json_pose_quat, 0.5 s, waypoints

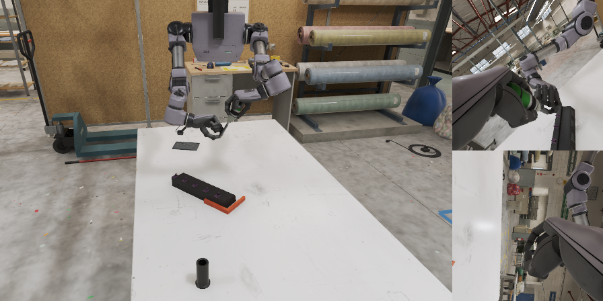R 646 -2 270, 55 66 -51, -65 72 23, 0, tips 15 40 108, 21 51 110, 5 44 66, -12 41 59, -27 39 54. L 648 51 381, -4 -42 -91, 8 90 -42, 29, tips 15 -24 124, 22 -68 125, 5 -67 125, -12 -43 56, -28 -40 51. Base. Camera 1882 -49 831, -89 5 -45, 5 100 2
{"right": {"position": [0.646, -0.002, 0.270], "rotation": [0.418, -0.256, 0.829, 0.270], "gripper": 0.000, "thumb": [0.015, 0.040, 0.108], "index": [0.021, 0.051, 0.110], "middle": [0.005, 0.044, 0.066], "ring": [-0.012, 0.041, 0.059], "little": [-0.027, 0.039, 0.054]}, "left": {"position": [0.648, 0.051, 0.381], "rotation": [0.012, -0.044, -0.976, 0.214], "gripper": 0.029, "thumb": [0.015, -0.024, 0.124], "index": [0.022, -0.068, 0.125], "middle": [0.005, -0.067, 0.125], "ring": [-0.012, -0.043, 0.056], "little": [-0.028, -0.040, 0.051]}, "base": [0.000, 0.000, 0.000]}

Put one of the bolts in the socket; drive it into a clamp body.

{"right": {"position": [0.646, -0.002, 0.272], "thumb": [0.016, 0.043, 0.107], "index": [0.021, 0.046, 0.107], "ring": [-0.011, 0.041, 0.060]}, "left": {"position": [0.648, 0.051, 0.382], "gripper": 0.014, "thumb": [0.019, -0.060, 0.110], "index": [0.022, -0.050, 0.119], "middle": [0.004, -0.050, 0.118]}}
